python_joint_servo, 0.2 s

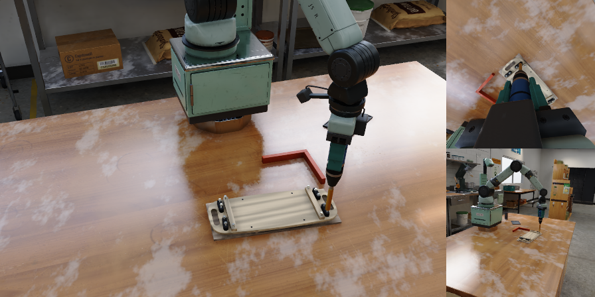R joints -6 44 13 94 -12 43 -29, 510 105 944, 0 1 -100, 79 -61 0, 36. Camera 1178 -361 1541, -77 24 -59, 30 95 0
arm.servo_j([-0.102, 0.770, 0.221, 1.637, -0.212, 0.750, -0.499])
arm.gripper.move(0.036)

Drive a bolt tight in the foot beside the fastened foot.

arm.servo_j([-0.101, 0.771, 0.222, 1.639, -0.212, 0.747, -0.499])
arm.gripper.move(0.027)
